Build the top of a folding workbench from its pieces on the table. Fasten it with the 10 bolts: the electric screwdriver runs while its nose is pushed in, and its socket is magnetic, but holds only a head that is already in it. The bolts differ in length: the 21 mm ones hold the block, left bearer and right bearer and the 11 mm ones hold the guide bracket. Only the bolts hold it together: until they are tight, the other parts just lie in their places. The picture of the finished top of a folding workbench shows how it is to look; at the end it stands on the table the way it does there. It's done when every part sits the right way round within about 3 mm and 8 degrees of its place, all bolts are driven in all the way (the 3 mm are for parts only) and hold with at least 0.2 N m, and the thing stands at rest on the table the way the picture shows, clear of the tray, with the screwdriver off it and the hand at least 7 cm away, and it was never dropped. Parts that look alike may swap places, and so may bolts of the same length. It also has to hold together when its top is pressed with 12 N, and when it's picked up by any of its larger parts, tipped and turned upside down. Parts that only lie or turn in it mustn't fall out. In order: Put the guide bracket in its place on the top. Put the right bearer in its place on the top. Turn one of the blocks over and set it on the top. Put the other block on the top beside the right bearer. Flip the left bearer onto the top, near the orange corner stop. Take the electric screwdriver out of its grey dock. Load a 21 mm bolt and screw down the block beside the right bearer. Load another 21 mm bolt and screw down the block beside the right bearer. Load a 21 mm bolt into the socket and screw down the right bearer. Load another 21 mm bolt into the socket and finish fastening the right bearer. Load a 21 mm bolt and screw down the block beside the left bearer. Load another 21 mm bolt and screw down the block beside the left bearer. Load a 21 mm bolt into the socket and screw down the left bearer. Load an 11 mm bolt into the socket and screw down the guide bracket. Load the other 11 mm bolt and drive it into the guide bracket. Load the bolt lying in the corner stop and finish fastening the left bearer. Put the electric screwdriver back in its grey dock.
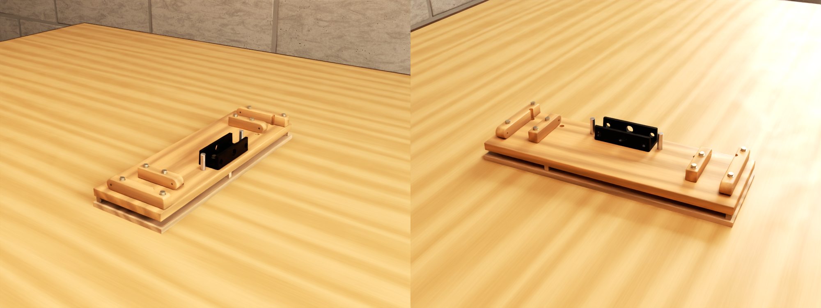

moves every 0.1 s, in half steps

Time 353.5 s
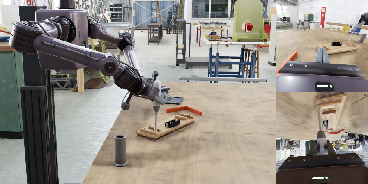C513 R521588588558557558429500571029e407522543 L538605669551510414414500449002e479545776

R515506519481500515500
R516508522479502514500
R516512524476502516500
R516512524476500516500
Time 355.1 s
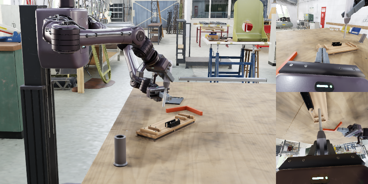C513 R534573631554568549431503572029e439522547 L538605669551510414414500449002e479544776

R511476593513500491500e552506522
R510478591511502491500
R510476589512502489500
R508474588512502489500e555508532
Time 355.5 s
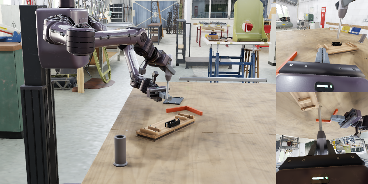C513 R537569652560559554432501574029e450525552 L538605669551510414414500449002e479544776

R509474586511502491500
R510478583509500492500
R511486572506500495500
R508500555503500497500
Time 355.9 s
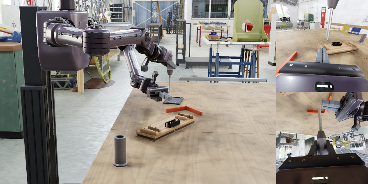C513 R541566669563553557433500574029e462526560 L538605669551510414414500449002e479545777

R504508535
R499514516
R497514503
R496508499
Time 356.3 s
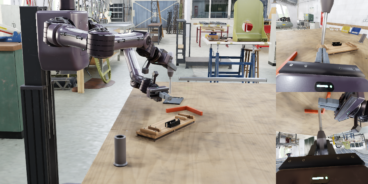C513 R541569673563553557433500574029e465528564 L538605669551510414414500449002e479545777

hold
hold
hold
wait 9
R498498499e501494503
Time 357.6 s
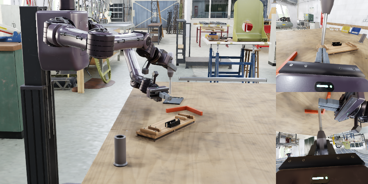C513 R541569672563553557432500574029e465529564 L538605669551510414414500449002e479545777

R498504499499500502500
R496510499
R496510499
R498502499
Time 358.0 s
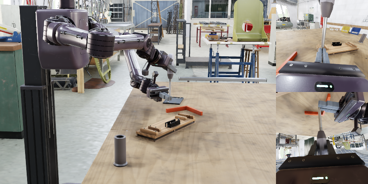C513 R541571672562554557432500574029e465528564 L538605669551510414414500449002e479544776

R498500499
R498500499
L498498499
R498500499
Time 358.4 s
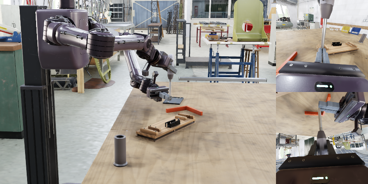C513 R541572672562554557432500574029e465529564 L538605669551510414414500449002e479544776

R497500497
R497500497
hold
hold
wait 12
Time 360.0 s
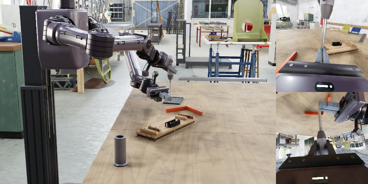C513 R541572672562553557432500574029e465529564 L538605669551510414414500449002e479544776

R499500497499512502500 L498496499499488497500
R499502496499528502500 L498496499499472497500
R499502496498534499500 L498496499500466500500
R499500497498534499500e529502530 L500496500500466500500
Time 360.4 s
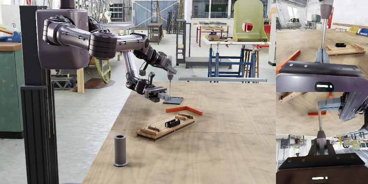C513 R542572672569554548443499582029e468530567 L538605669562510422422500438002e478548775

R499500497500520500500 L500496500498480499500
R497498501500500500500 L499498502498500499500
R497498501502482501500 L500498500501518498500
R497498503500470500500 L499498497501530498500
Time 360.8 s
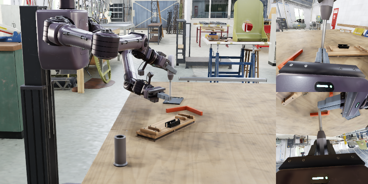C513 R542573672572553544448500586029e469530567 L538605669566509426425500433002e478549775

R494498505500464500500 L497498497500536500500
R492498504499464502500 L494498498500536500500
R492496504499464502500e493490489 L496496499500536500500
R491496503500464500500 L498496499500536500500e518482489
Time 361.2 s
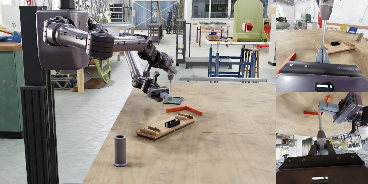C513 R541573672560554560429500571029e465529563 L538605669546509412412500453002e479545776

R491496503500468500500 L496496501500532500500
R493498502499472502500 L496498499500526500500
R496500499497488501500 L496500499
R498498499498506499500 L498496499500496500500
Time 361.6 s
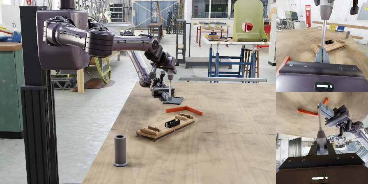C513 R540573673545553572415499553029e464528563 L538605669526509404403500474002e482543774

R498498499500520500500 L497498501501480498500
R501498498500530500500 L497498501501468498500
R501498496500532500500 L497498501500468500500
R501498496502526501500 L499498502500474500500
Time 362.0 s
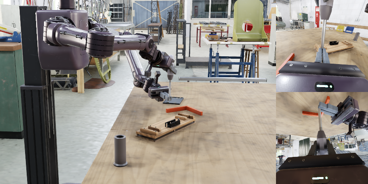C513 R541573673556554563425500567029e465528564 L538605669541510410409500458002e479544776

R499498496502516501500 L499500502500484500500
L500498500
L500498500500498500500
hold
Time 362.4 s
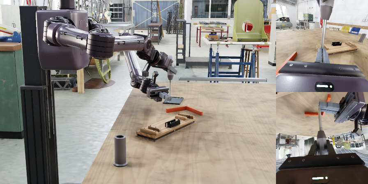C513 R541573672562553557432499574029e465529564 L538605669550510414414500450002e479545776

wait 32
L498498499500500500515
L498500499500500500511
hold
hold
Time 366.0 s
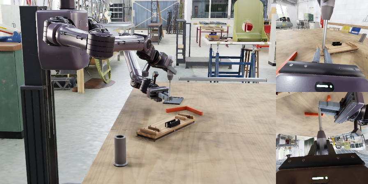C513 R541573672562554557432499574029e465529564 L538605669550510414414500449017e479545776

hold
R498496499501500498500 L492498506
L483496520
R503496490 L483496541501500503500
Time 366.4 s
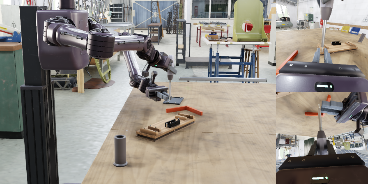C513 R541573672562554557432499573029e465529564 L536605672550510414414500449013e477544778

R512494474 L489500564504500508500e466480542
R519496453 L499502577511498520500
R521500433e469492472 L512504583519496533500
R522504415501498498500 L518508583525494541500
